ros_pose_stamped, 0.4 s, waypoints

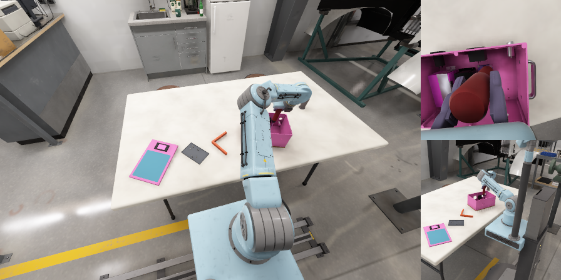R 614 -433 955, 43 -10 -90, -28 -96 -2, 34. Base. Camera 13 166 1567, 61 -16 -78, -25 -97 0
pose: {position: {x: 0.6136, y: -0.4327, z: 0.9548}, orientation: {x: 0.964, y: -0.138, z: 0.224, w: 0.022}}
gripper: {position: 0.0340}
base: {forward: 0.0000, left: 0.0000, turn_left: 0.000}

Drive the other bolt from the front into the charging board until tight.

pose: {position: {x: 0.6133, y: -0.4325, z: 0.9587}, orientation: {x: 0.965, y: -0.138, z: 0.221, w: 0.023}}
gripper: {position: 0.0003}
